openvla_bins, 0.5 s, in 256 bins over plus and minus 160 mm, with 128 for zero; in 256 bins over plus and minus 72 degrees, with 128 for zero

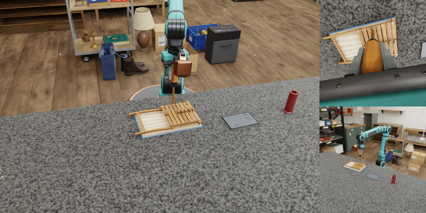R 66 -139 1316, -1 81 58, 96 -16 23, 31. Base. Camera 855, 0 -81 -58

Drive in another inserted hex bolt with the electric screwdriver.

125 126 134 128 128 128 49 128 128 128
